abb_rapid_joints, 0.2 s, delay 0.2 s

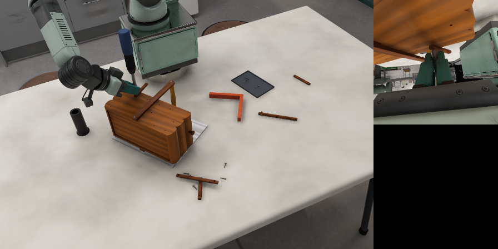R joints 80 62 53 105 -15 70 -126, 306 -197 188, -19 71 -68, -96 -28 -1, 10. Camera 1240 -337 920, -67 22 -70, 38 92 -8
MoveAbsJ [80.0,61.5,53.1,105.5,-15.2,69.5,-126.3], vmax, fine, tool0;
g_MoveTo 10.3;

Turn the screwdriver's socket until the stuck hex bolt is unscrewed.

MoveAbsJ [72.3,63.5,53.1,99.5,-21.1,80.1,-132.4], vmax, fine, tool0;
g_MoveTo 0.0;
